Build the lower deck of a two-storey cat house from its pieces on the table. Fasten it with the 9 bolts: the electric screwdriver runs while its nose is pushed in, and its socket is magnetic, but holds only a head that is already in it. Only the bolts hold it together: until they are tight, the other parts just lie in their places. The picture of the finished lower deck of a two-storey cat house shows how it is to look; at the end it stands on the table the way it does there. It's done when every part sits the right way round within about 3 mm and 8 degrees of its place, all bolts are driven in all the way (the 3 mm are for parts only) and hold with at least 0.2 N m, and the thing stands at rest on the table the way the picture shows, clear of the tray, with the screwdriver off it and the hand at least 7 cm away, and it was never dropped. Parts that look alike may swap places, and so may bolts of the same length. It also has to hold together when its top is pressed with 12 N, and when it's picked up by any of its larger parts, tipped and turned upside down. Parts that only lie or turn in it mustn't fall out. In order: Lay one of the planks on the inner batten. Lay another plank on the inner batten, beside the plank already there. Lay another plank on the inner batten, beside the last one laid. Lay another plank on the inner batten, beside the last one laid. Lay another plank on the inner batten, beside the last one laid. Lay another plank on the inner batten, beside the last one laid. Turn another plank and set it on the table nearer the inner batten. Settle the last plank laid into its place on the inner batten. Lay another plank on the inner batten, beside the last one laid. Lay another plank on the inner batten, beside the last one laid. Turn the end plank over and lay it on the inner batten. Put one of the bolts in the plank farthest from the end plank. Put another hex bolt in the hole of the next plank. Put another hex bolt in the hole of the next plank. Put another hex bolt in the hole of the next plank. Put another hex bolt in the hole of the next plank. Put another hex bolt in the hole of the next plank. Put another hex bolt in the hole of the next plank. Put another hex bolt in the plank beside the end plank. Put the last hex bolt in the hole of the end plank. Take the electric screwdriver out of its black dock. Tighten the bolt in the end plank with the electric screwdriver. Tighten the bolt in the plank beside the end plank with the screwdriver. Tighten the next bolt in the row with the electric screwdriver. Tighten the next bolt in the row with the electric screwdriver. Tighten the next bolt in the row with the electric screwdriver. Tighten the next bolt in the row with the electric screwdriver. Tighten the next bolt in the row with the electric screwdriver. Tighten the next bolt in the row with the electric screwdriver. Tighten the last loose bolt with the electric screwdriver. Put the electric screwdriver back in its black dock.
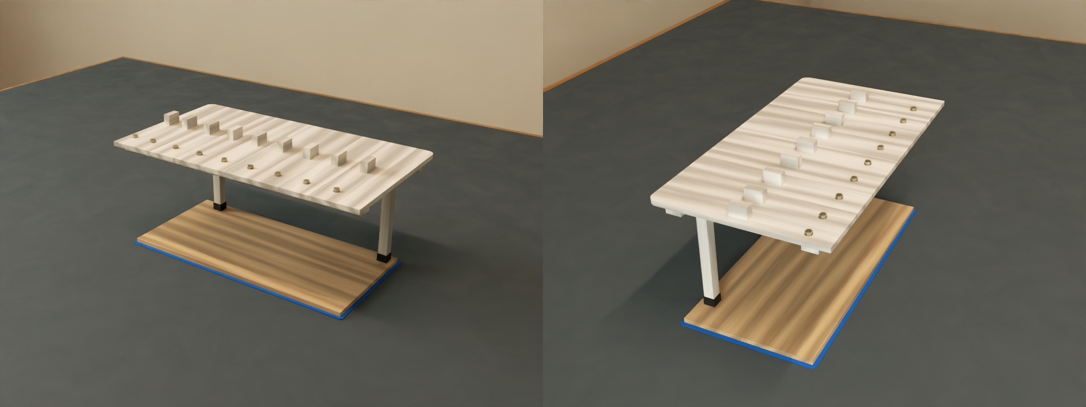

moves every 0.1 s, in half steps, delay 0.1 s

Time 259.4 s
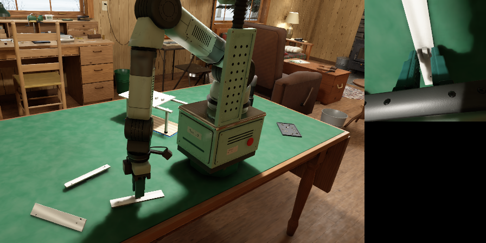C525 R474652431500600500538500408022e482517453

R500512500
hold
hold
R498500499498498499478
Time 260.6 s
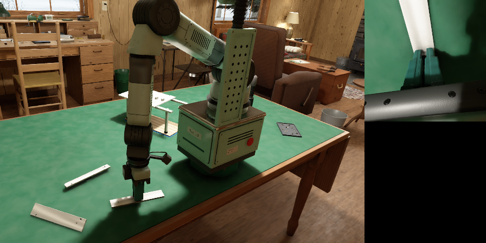C525 R474657431500600500539500408007e481520451

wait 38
R500490500
R501476503
R500460516500502500500
R501448535500504500500
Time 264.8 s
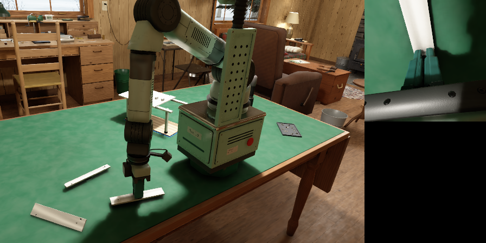C525 R474654432500600500539500408007e482518453

R501446556500514500500
R502448576500530500500
R499454589500544500500
R498456595501554498500
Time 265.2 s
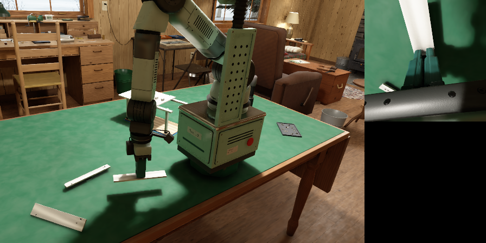C525 R474642445500600499524499403007e485506463

R496458598501560498500
R496462598500560500500
R493466601500562500500
R489472599501560498500
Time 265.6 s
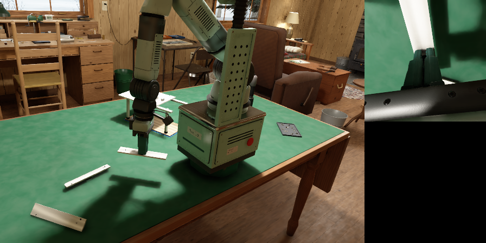C525 R473633467499600499480499402007e488497478

R491474600501560498500
R492474603500562500500
R496474603502562501500
R500474603502560501500e532480575
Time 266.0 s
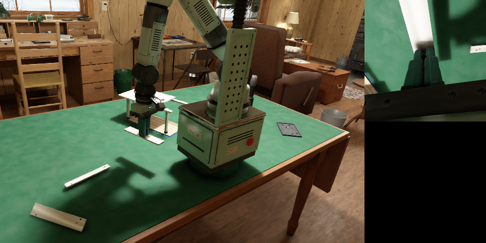C525 R471628488500600499438499421007e491491496

R507472604500562500500
R512468603500560500500
R513466601501562498500
R515468597501560498500
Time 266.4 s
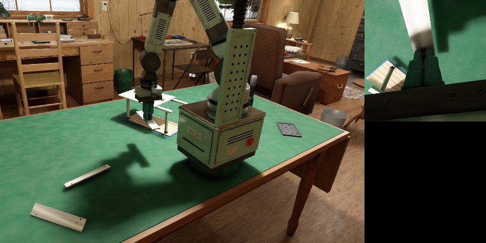C525 R472621510499600500410499457007e500487512

R517470598500562500500
R520472600500562500500
R521476598500560500500
R522480597500558500500
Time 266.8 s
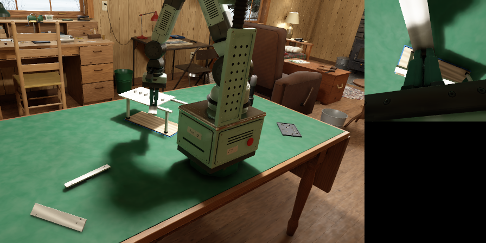C525 R476615532500600499400500502007e510483521

R521490598501558498500
R522500601501558498500
R520512596503546499500
R520522593502532501500
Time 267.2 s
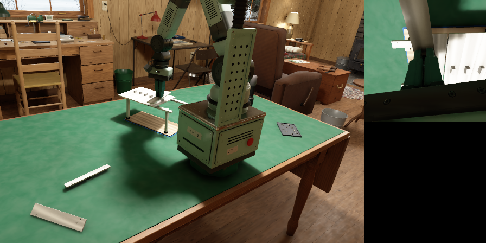C525 R481613553500600499410500544007e514484528

R514530574500518500500
R511536551
R505534528
R501524510502500501500
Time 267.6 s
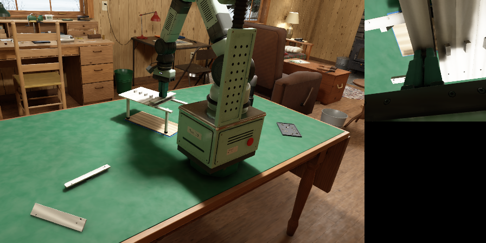C525 R484620567500600499416500554007e512490538

R501520503
R500524500
hold
hold
hold
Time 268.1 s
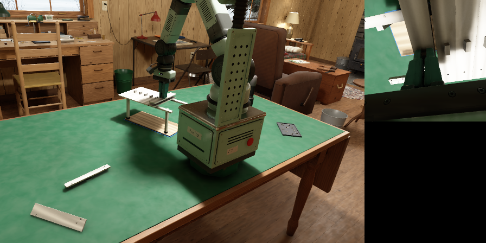C525 R484620568500600500416500554007e512491540

hold
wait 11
R500524500
R500528500
R500532500
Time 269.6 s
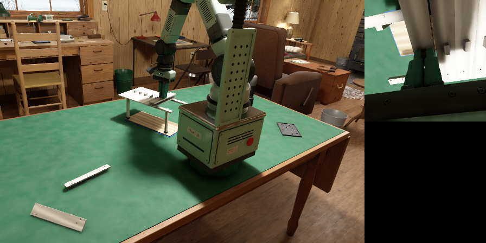C525 R483620568499600500416500554007e512491540

R500500500500500500500
hold
hold
hold
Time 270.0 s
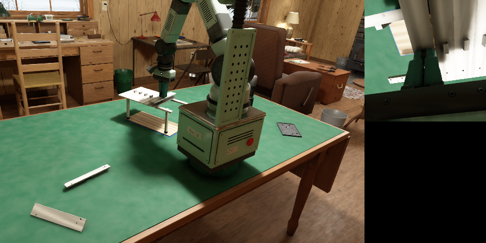C525 R483620568499600500416500554007e512491540

hold
hold
hold
hold
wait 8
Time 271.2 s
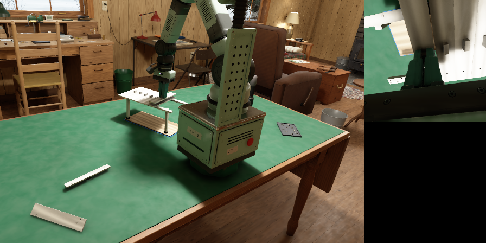C525 R483620568499600500416499554007e512491540

hold
hold
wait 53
R499488497
R498474495
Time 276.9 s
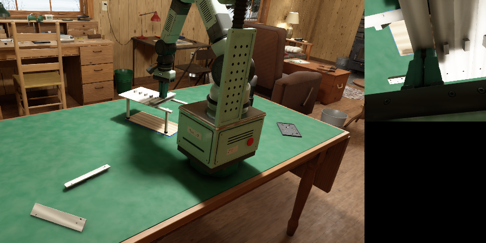C525 R483620568499600500416500554007e512491540

R488458484
R478452470
R463458448500494500500
R450470429500488500500
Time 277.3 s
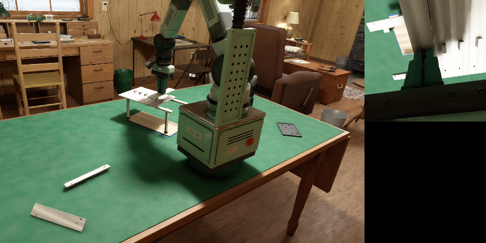C525 R481613565499600500416500554007e514486533

R441484420500482500500
R437496415498476499500
R438510418498474499500
R438520418500472500500
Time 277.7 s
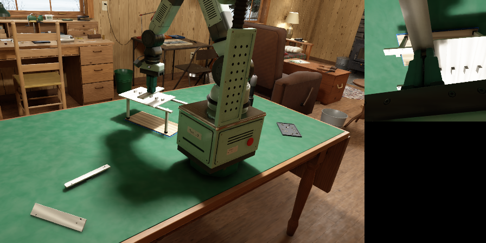C525 R469609548500600500410500543007e510484524

R443530421500472500500
R446540427500472500500
R452562437499472502500
R464582453499472502500
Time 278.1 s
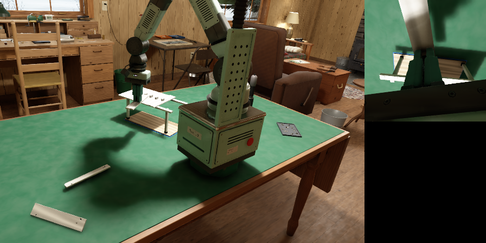C525 R457615531501600500403501523007e500488519

R479596472499476502500
R491602491500480500500
R500600504
R501590510
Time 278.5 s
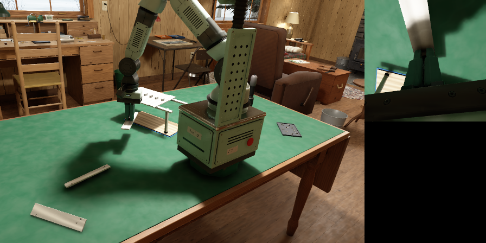C525 R452635524501600500400501505007e484502520

R501576510
R501558507501498503500
R502540505
R502526501500500500500
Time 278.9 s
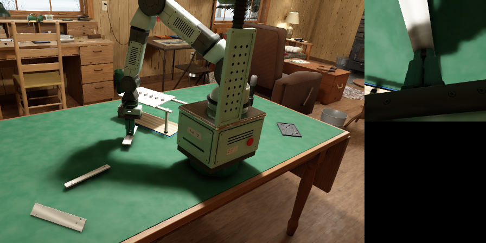C525 R452652526500600500400500503007e474515522

R498514499
R498508499
hold
hold
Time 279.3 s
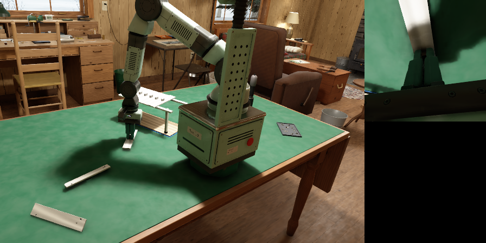C525 R452656526500600500400500503007e472518523

R500500500
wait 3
R499502502
R500506504
R501506503
R499504502
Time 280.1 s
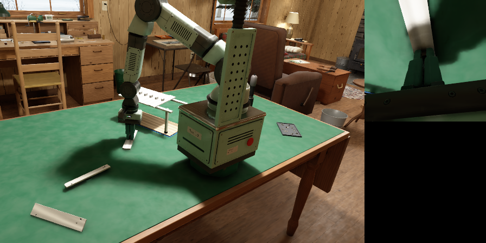C525 R452657527500600500400500503007e472519523

R500504500
R502504501
R500504500
R500506500
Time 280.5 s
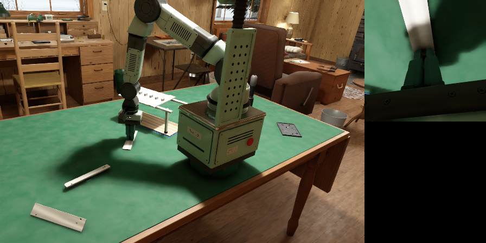C525 R452657527500600500400500503007e471520523

R500500500500500500500
hold
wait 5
R500500500500500500514
R500500500500500500512
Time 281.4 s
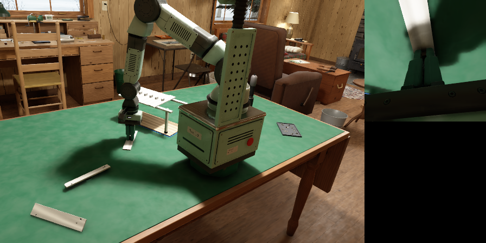C525 R452657527500600500400500504007e471520523

hold
hold
R500498500500500500523
R500486500
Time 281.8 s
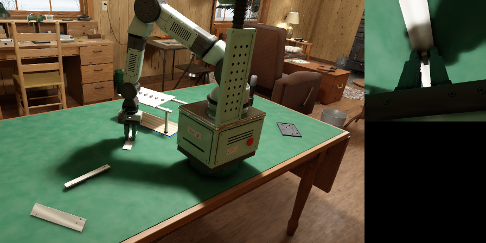C525 R452657527500600500400500504019e471520523

R500474500
R500464500
R499460497
R499468497
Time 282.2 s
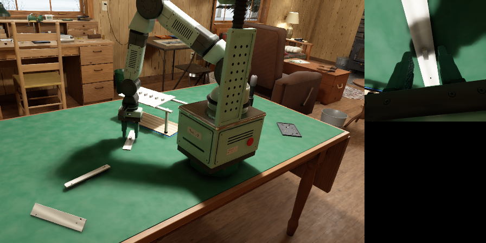C525 R452653527500600500400500504042e474515523

R501480498
R500490500
hold
hold
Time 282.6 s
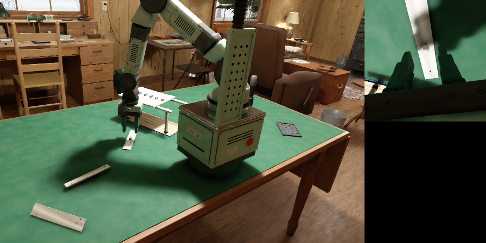C525 R452648526500600500400500504042e476511522

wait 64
R502500501
R507492508
R514480517500502500500
R519462524500510500500
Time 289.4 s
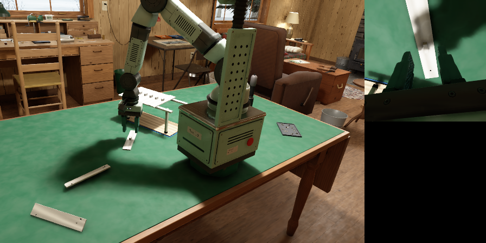C525 R452647527500600500400500504042e477511522

R525444530500516500500
R530426532500522500500
R534412537500526500500
R537406541500528500500
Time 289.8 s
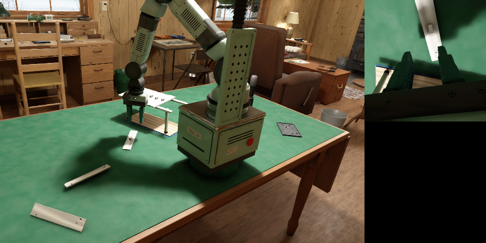C525 R457635533500600500401500514042e486501525

R538410544500528500500
R542416553500530500500
R548426563500530500500
R553440570500528500500
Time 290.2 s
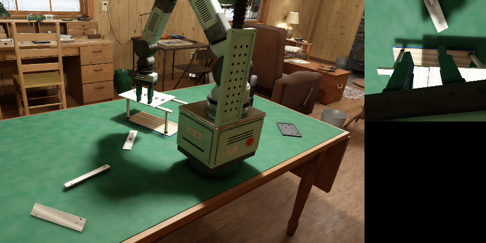C525 R466616543499600500407499536042e504487524

R556452576501528498500
R557476579501520498500
R556502576500510500500
R540526556e509514546
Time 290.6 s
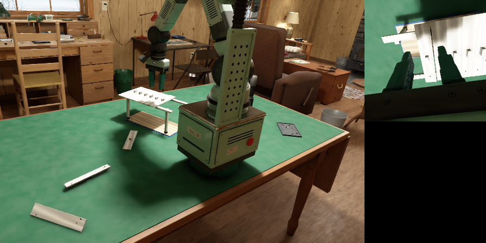C525 R478606559499600501415499553042e515483526

R523540533
R511536513
R505526503
R500512500
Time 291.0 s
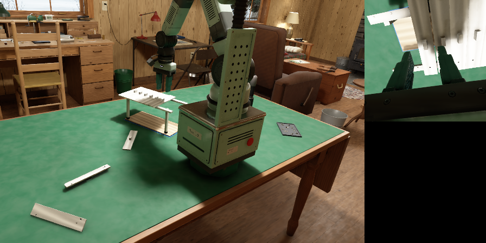C525 R484612568499600500416499554042e515486534

R500504500
hold
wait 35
R500500500500502500480
R500510500502502501500
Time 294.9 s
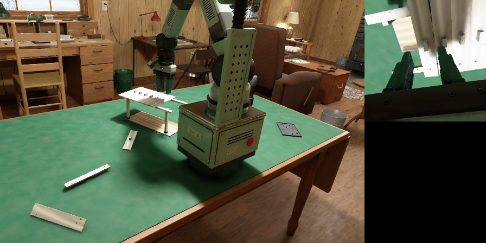C525 R484614568499600501416499554042e515487535

R498524499505500503500
R498536499506500506500
R497542501506500506500
R497534501
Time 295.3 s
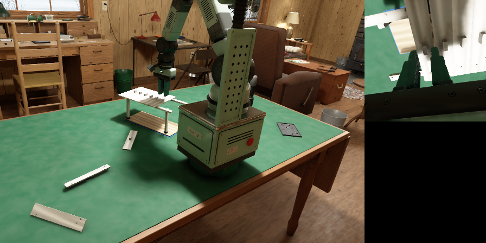C525 R484618568497600503416496554022e512489537

R498522499
R499512502
hold
R500500500
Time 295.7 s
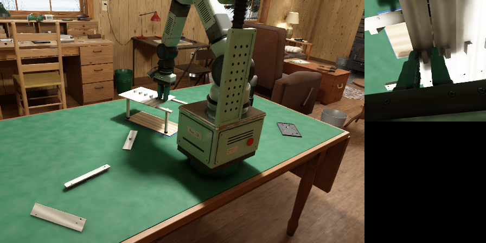C525 R483624568496600505416494554022e509492539

R500498500499500502478
hold
hold
hold
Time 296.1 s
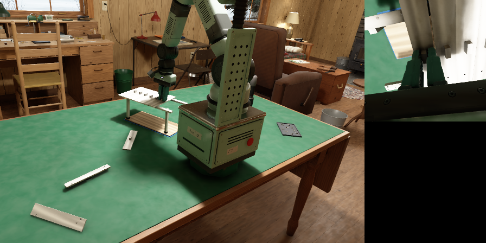C525 R483624568495600504416494554007e510492540

hold
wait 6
R500498500499500497500
R500496500496500495500
R500494500494500494500
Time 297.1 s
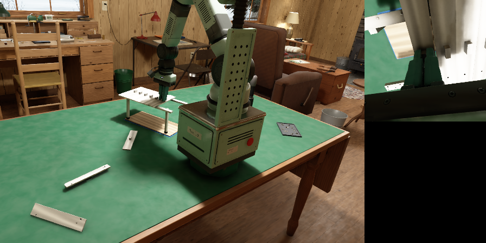C525 R483624568495600504416494554007e510492540

R501494498494500494500
R501496498495500497500
hold
R500500500
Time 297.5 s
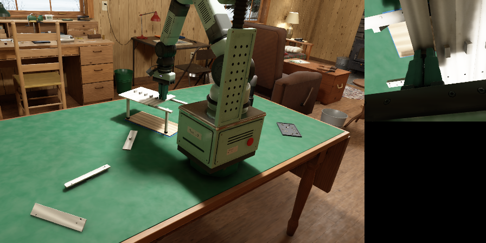C525 R483623568499600500416499554007e510492540

hold
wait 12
R500502500
R497504501
R496506503
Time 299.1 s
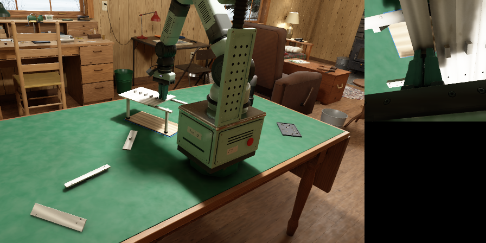C525 R483623568499600500416500554007e510492540

R498506504
R499504502
R497502501
R498502499
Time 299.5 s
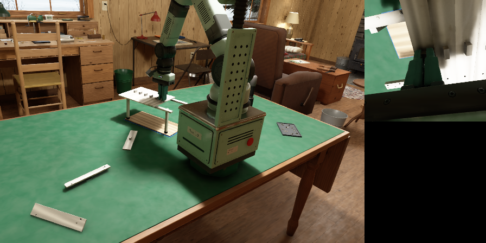C525 R483624568499600500416500554007e509493541

R501502498
R501504498
R500504500
hold
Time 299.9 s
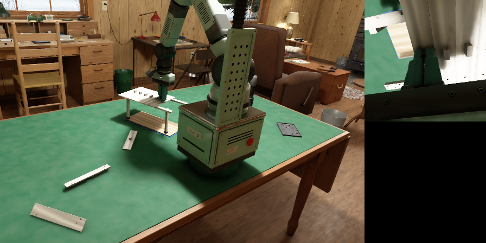C525 R483624568499600500416499554007e509493541

R500504500500500500500
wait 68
R500502500500500500514
R500502500500500500512
hold
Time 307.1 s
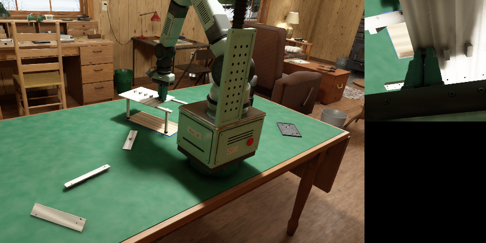C525 R483624568499600500416500554007e509493541

hold
R500498500
R500486500
R497472496500500500523
